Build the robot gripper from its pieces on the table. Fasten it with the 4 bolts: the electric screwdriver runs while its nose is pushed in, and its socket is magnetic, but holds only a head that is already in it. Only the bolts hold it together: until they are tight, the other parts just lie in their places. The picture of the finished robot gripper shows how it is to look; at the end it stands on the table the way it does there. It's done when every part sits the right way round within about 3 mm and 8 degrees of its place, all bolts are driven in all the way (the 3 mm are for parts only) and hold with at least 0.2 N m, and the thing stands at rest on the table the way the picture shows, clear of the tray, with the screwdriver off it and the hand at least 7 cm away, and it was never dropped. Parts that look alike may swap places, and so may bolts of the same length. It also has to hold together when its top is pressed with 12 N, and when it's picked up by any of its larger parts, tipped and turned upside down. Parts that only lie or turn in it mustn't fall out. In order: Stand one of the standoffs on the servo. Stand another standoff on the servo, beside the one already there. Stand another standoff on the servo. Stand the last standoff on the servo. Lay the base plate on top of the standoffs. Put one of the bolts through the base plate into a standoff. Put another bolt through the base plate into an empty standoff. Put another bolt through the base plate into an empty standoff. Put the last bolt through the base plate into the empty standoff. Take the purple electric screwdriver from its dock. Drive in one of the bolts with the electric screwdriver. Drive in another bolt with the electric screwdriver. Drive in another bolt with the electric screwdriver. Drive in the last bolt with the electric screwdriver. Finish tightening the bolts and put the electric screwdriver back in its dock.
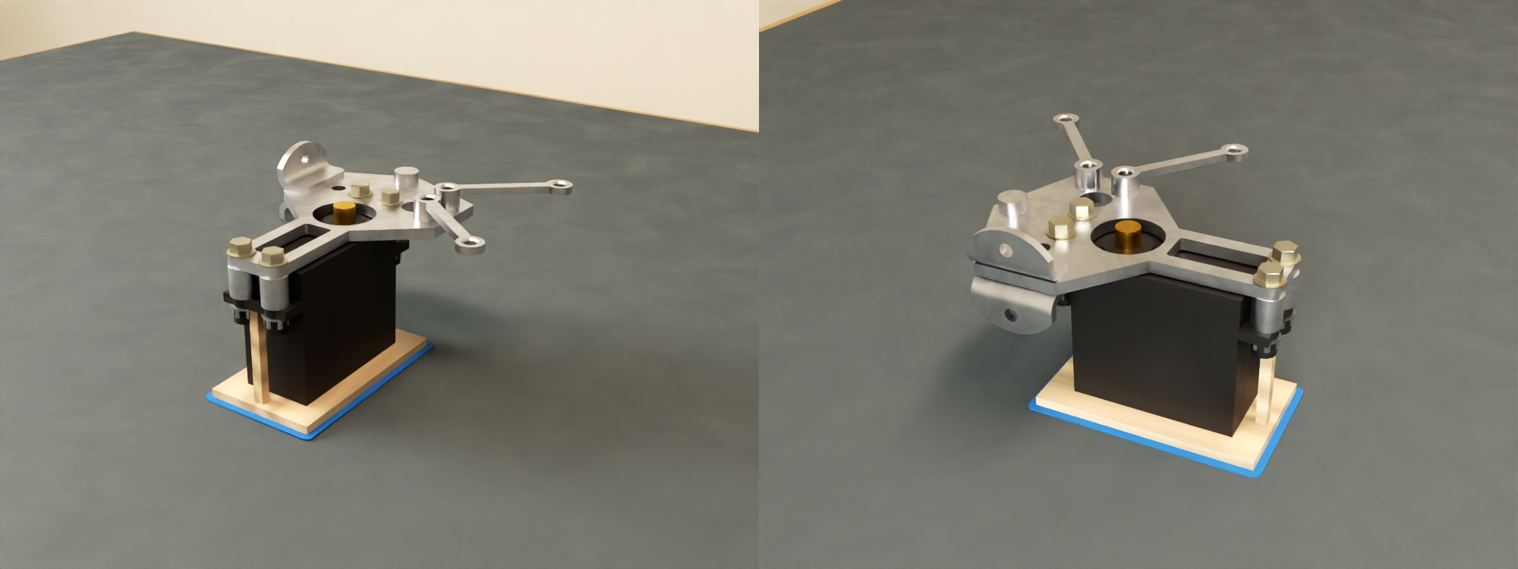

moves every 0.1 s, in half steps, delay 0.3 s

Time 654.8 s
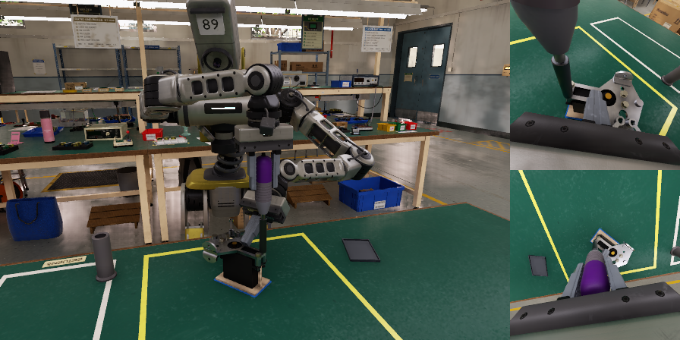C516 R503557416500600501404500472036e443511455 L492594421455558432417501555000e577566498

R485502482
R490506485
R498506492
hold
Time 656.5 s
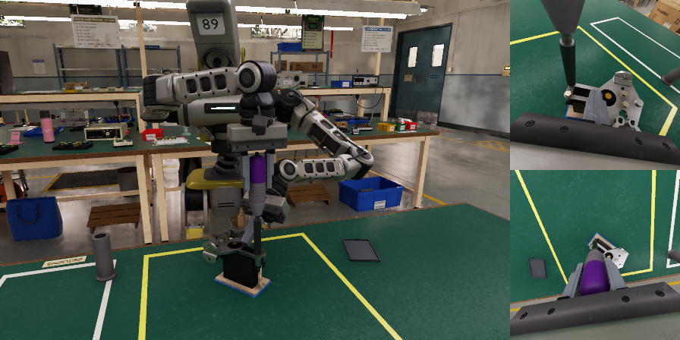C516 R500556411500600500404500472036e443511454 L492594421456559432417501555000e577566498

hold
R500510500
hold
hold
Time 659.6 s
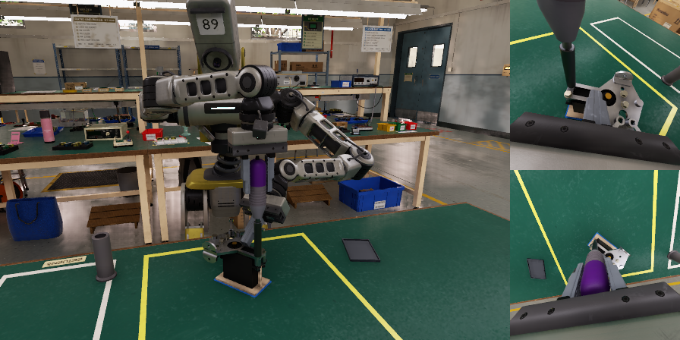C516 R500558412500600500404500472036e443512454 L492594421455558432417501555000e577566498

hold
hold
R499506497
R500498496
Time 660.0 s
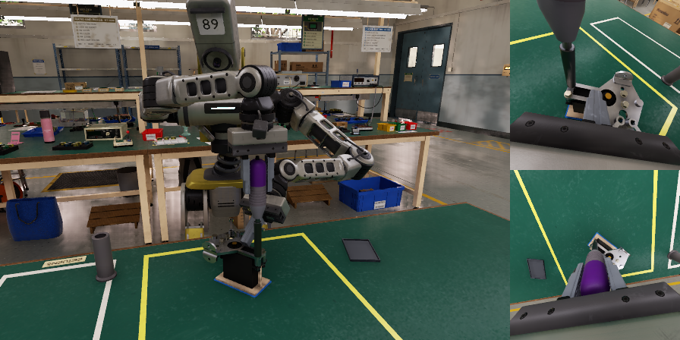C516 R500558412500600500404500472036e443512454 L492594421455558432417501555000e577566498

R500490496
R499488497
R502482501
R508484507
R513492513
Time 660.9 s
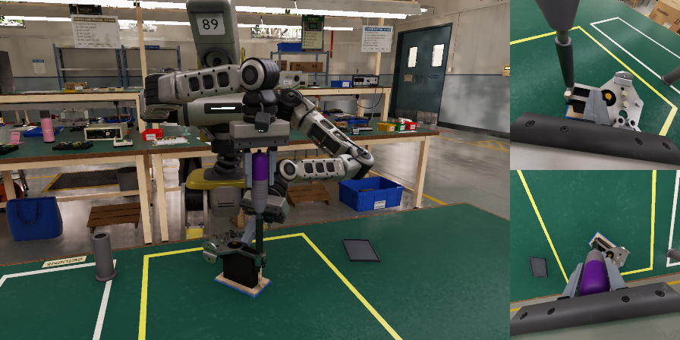C516 R501555413500600500404500472036e444510455 L492594421455558432417501555000e577566498

hold
hold
R500500500
hold
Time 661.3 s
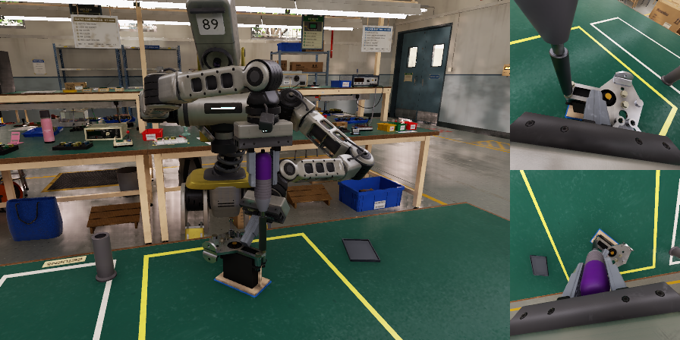C516 R503556415500600500404500472036e443510455 L492594421455558432417501555000e577566498

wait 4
R501500498
R501504498
R500508500
R500512500
hold
hold
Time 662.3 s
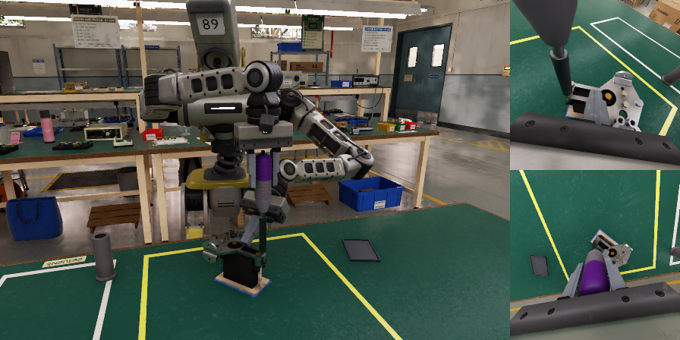C516 R503556415500600500404500472036e444510455 L492594421455558432417501555000e577566498

hold
hold
R500510496
hold
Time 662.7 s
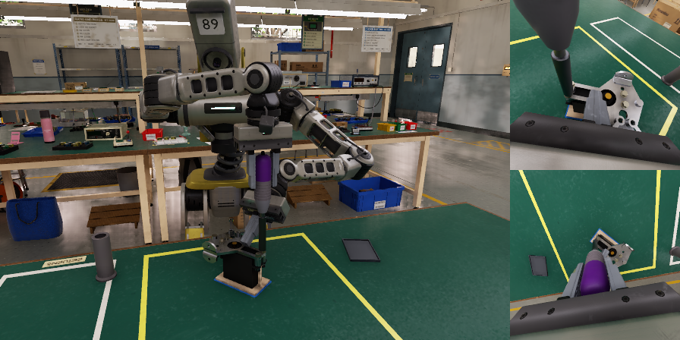C516 R503557416500600501404500472036e443511455 L492594421456558432417501555000e577566498

hold
R499506497
hold
R500508496
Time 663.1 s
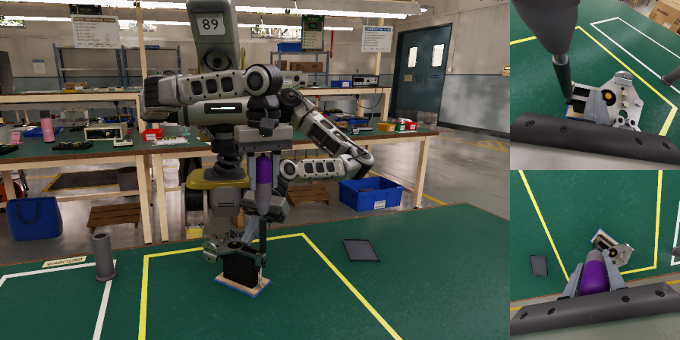C516 R503557416500600501404500472036e443511455 L492594421455558432417501555000e577566498

hold
hold
R499508497
hold
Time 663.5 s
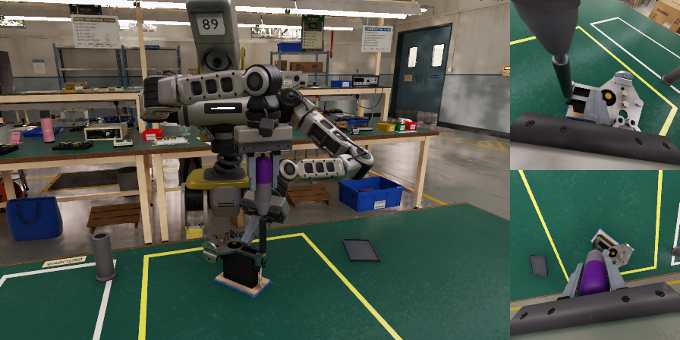C516 R503558416500600501404500472036e443511454 L492594421455558432417501555000e577566498

hold
hold
hold
hold
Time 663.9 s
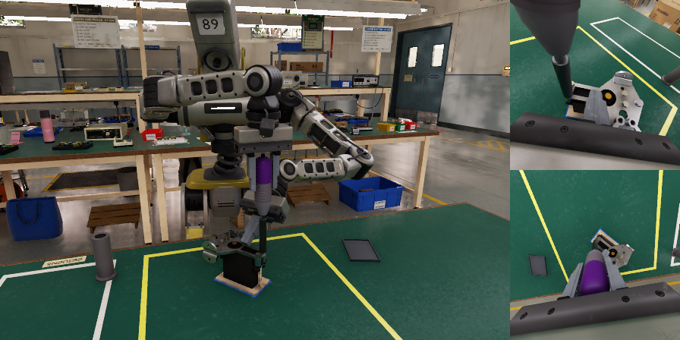C516 R503558416500600500404500471036e443511454 L492594421456558432417501555000e577566498

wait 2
R500504496
R500498496
R500490496
R499486497
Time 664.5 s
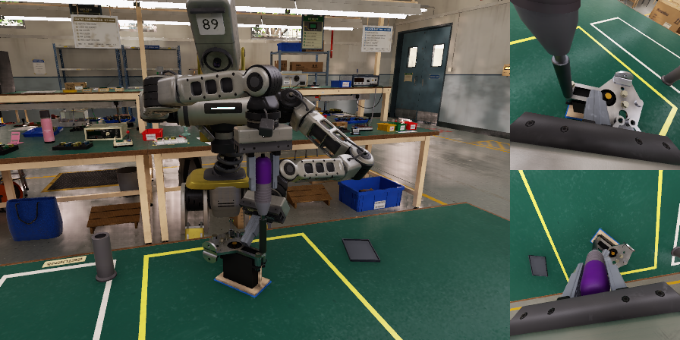C516 R503558416500600501404500472036e443511454 L492594421455558432417501555000e577566498

R498480496
R493484489
R490494482
R486500480
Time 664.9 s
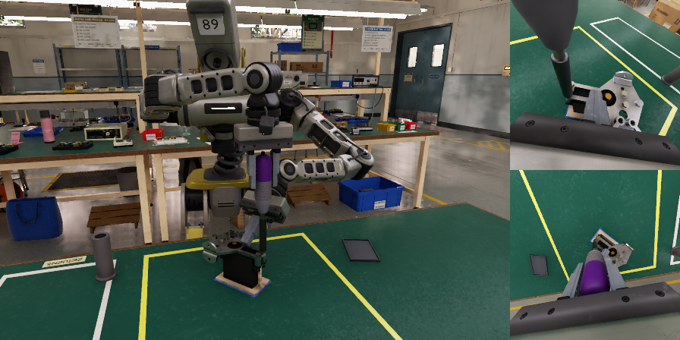C516 R503556415500600501404500472036e443511455 L492594421455558432417501555000e577566498

R487504483
R493504489
R499504495
hold
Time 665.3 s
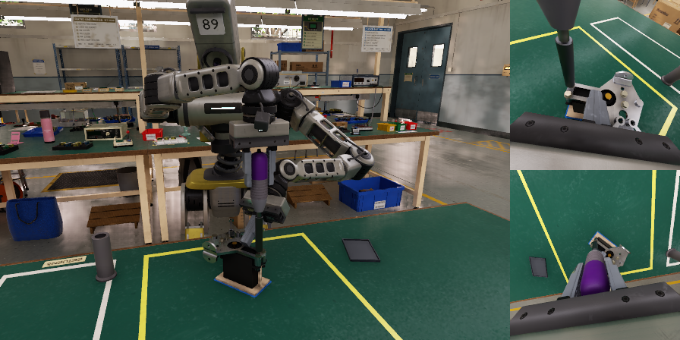C516 R500555412500600500404500472036e443510455 L492594421455558432417501555000e577566498

hold
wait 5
R498500499
R498506499
R501510498
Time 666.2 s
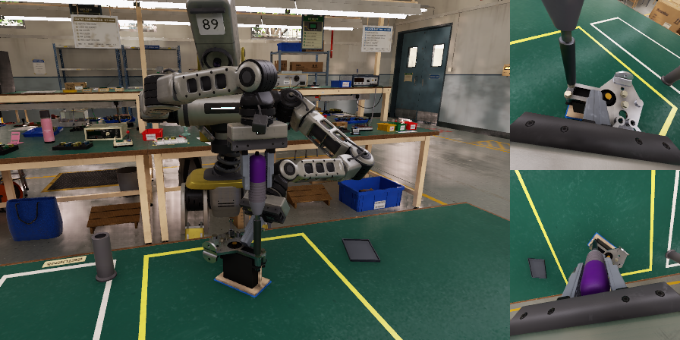C516 R500556411500600500404500472036e443510455 L492594421455558432417501555000e577566498

R501510498
R501512498
hold
hold
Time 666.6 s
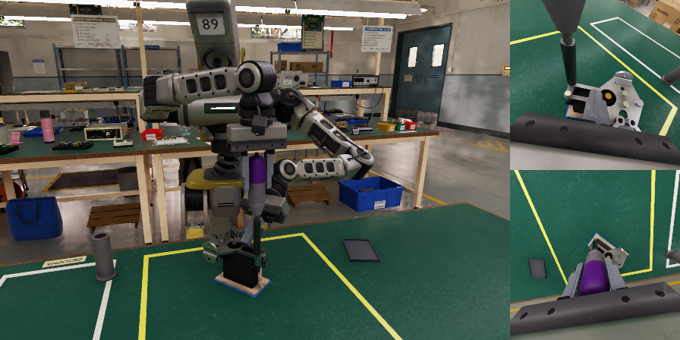C516 R500556411500600500404500472036e443511455 L492594421456559432417501555000e577566498

hold
R498504496
R499506497
R499508497
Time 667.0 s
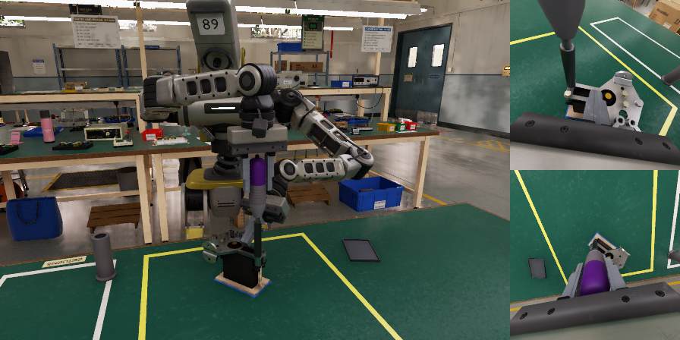C516 R500558411500600501404501472036e443511454 L492594421455558432417501555000e577566498

R499508497
R499508497
hold
R499508497
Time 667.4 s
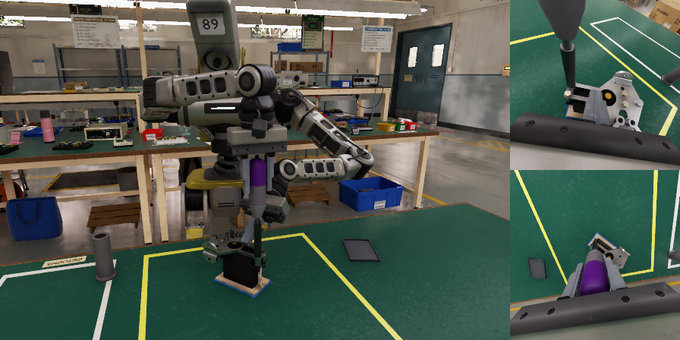C516 R500558411501600501404501472036e443512454 L492594421455558432417501555000e577566498

R498510496
hold
hold
hold
hold
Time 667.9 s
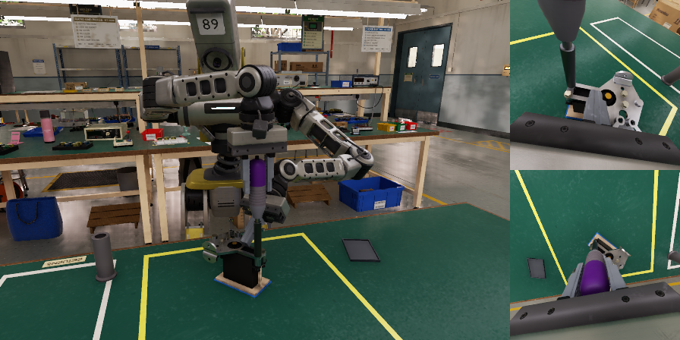C516 R500558412501600500404501471036e442512454 L492594421455558432417501555000e577566498

hold
hold
hold
hold
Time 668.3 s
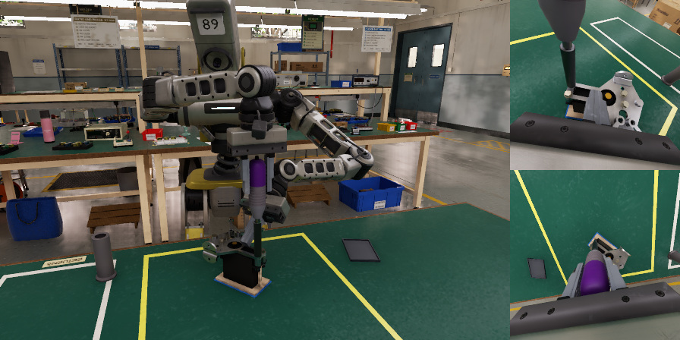C516 R500558411501600501404501472036e442512454 L492594421455558432417501555000e577566498

hold
hold
hold
hold
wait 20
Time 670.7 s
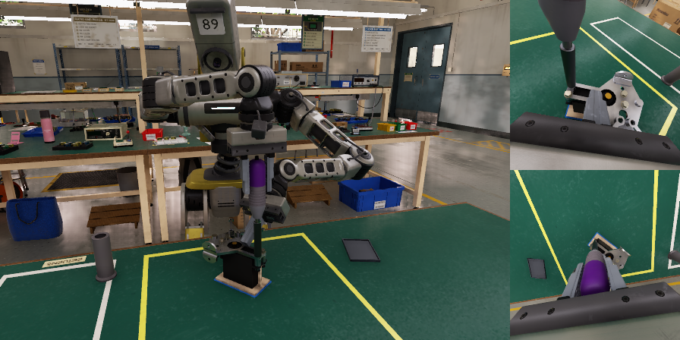C516 R500558411501600501404501472036e442512454 L492594421455558432417501555000e577566498

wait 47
R499508497
hold
hold
hold
hold
hold
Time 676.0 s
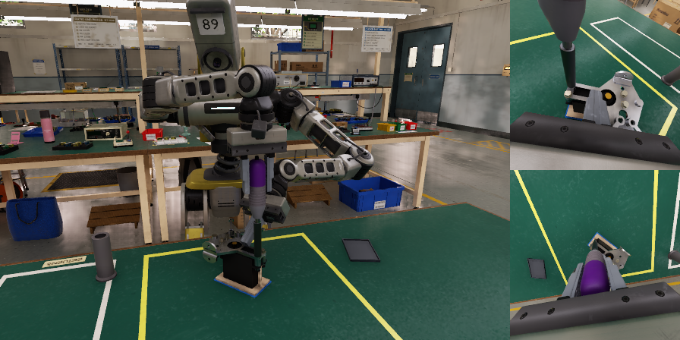C516 R500558412501600501404501472036e442512454 L492594421455558432417501555000e577566498

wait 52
R499502497
R498488496
R493476496
R484464495
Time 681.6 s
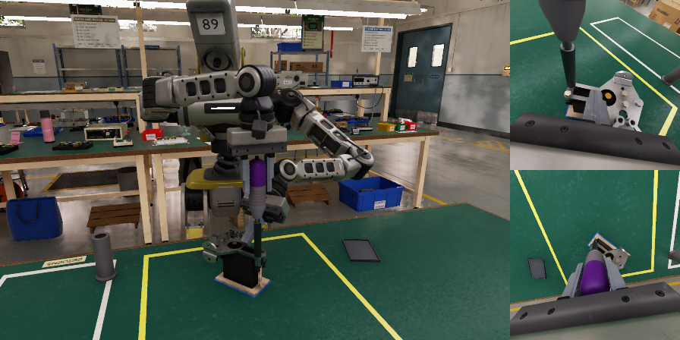C516 R500558412501600501404501472036e442512454 L492594421455558432417501555000e577566498

R470462499
R458474512
R446486524 L503512502
R443496534 L503496502
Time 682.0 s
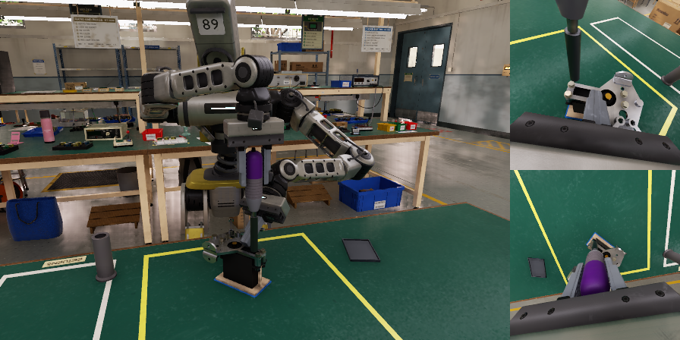C516 R497553411500600500404500472036e442509454 L492594421455558432417501555000e577566498

R448502541 L506482497505510496500
R456506548 L512472484505528496500
R465506544 L519482476506542497500
R476506537 L526494471504546498500
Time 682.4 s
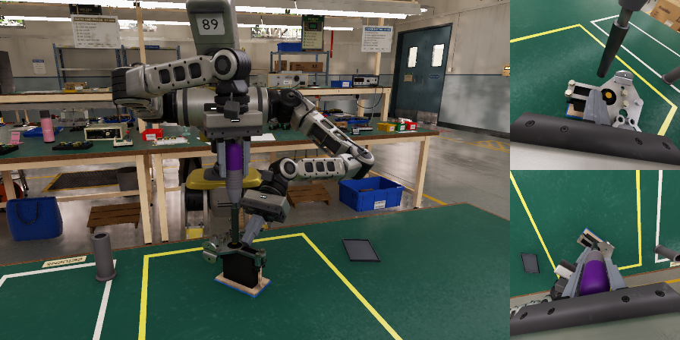C516 R486551417500600500404500472036e426507451 L493593421456560434417500556000e577566497

R486504524 L528504472502540501500
R495502513502500501500 L521508475501530503500
L512508484499520502500
L504504493
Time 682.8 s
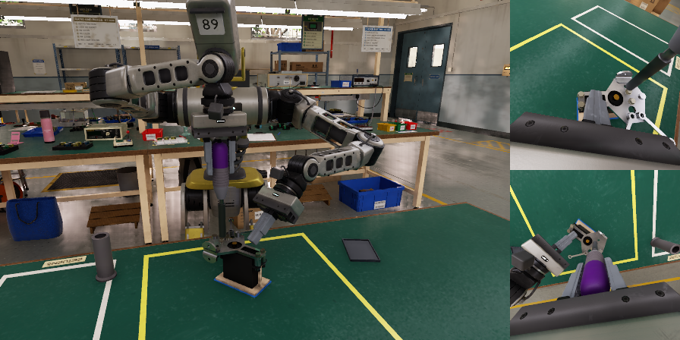C516 R479552425500600500404500472036e413507451 L497590416440563451437500577000e582554493

hold
R500498500
hold
hold
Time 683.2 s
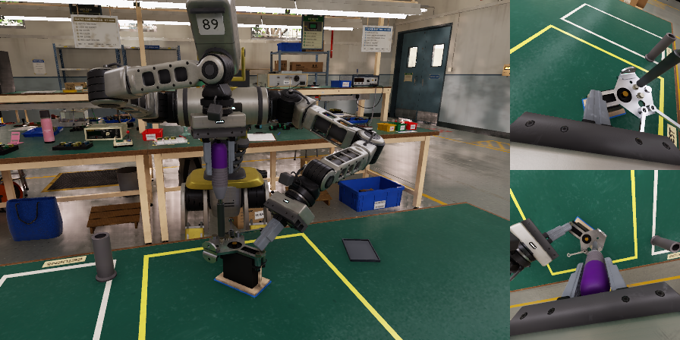C516 R479552426500600501404500472036e412507451 L500592413434563458446500584000e582552492

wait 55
L501500498500502500500
L502500497499502502500
L500502496
L501504498499500502500
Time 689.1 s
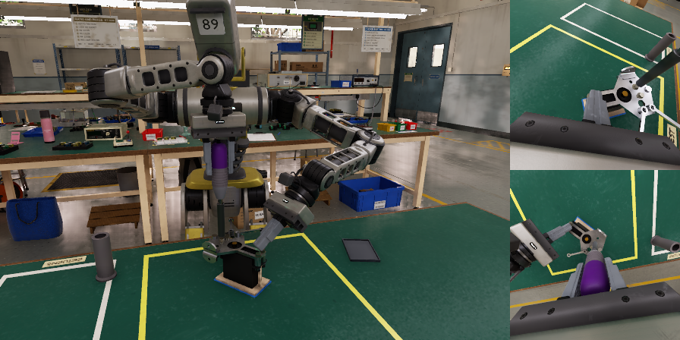C516 R479552426500600501404500472036e412507451 L500592413434563458446500584000e582553492

L500504500
L500504500
L500504500
L500504500
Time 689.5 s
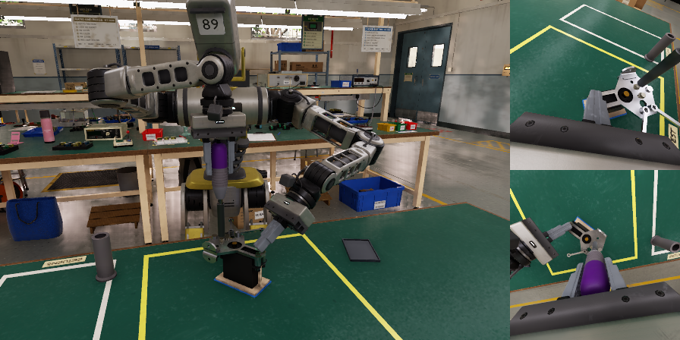C516 R479552426500600501404500472036e412507451 L500592413433562458447500585000e581553492

L500506500
L498506499
L500500500
L497498501
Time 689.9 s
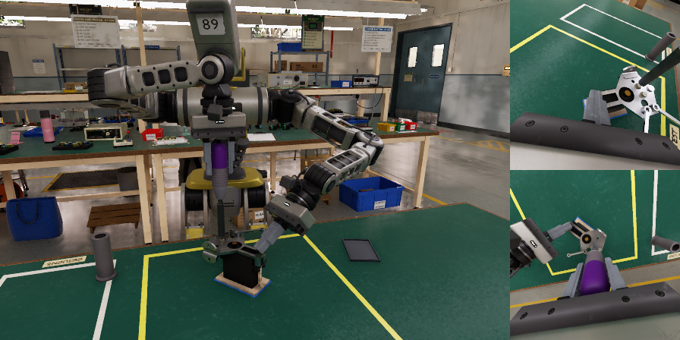C516 R479552426500600501404500472036e412507451 L500593412433561458447500585000e581554492

hold
hold
L500500500
hold
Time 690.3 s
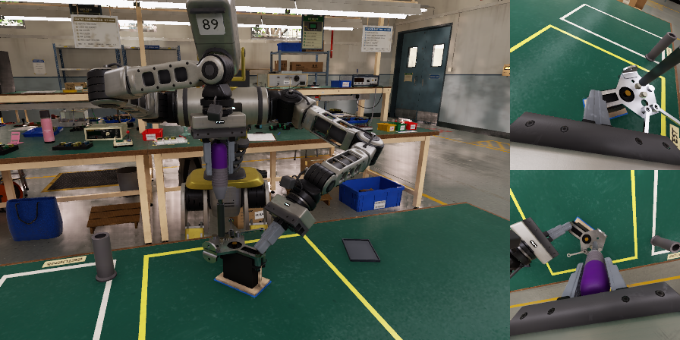C516 R479553426500600501404500472036e412507451 L500593412433562458447500585000e581554492

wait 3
L498504499
L498508499
L498514499
L499516502
hold
L496514502
L498516503
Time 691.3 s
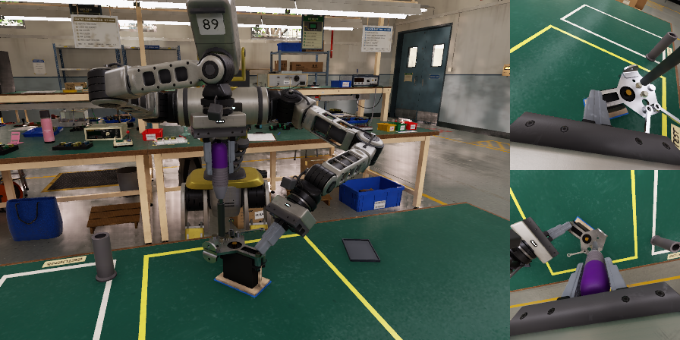C516 R479552426500600501404500472036e412507451 L500594412433561458447500585000e581554492

hold
hold
L501518503
hold
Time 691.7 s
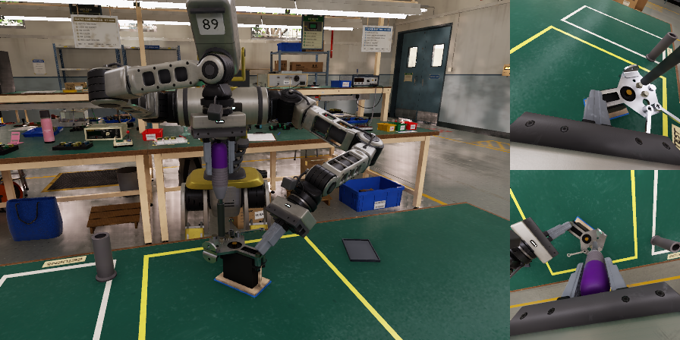C516 R479552426500600501404500472036e412507451 L500594412433560457447500585000e581554492

hold
hold
hold
hold
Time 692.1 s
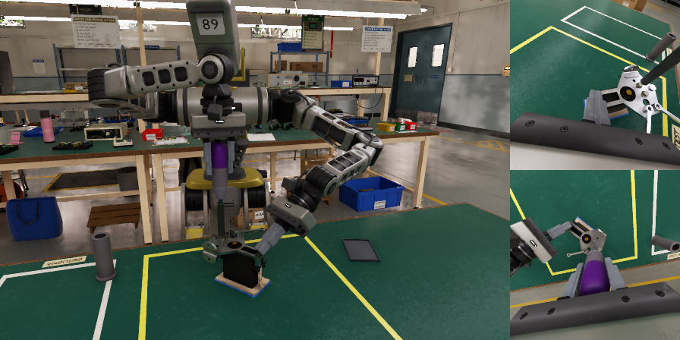C516 R479552426500600501404500472036e412507451 L500594412432560457447500585000e581554493

Le492522505
hold
hold
hold
hold
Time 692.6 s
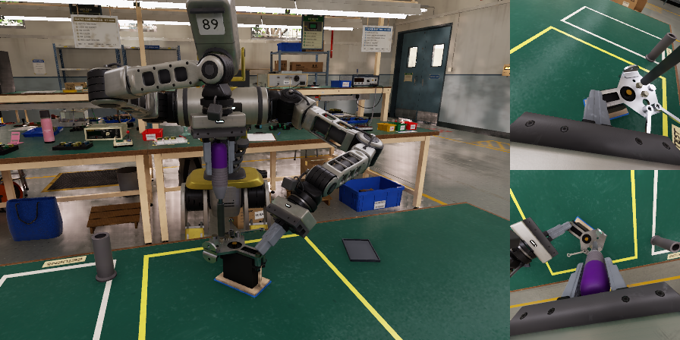C516 R479552426500600501404500472036e412507451 L500594412432560457447500585000e581556493

hold
hold
hold
hold
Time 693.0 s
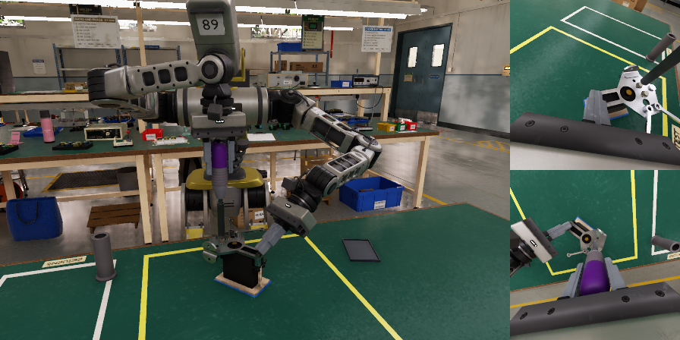C516 R479552426500600501404500472036e412507451 L500594412432560457447500585000e581557493

hold
hold
hold
hold
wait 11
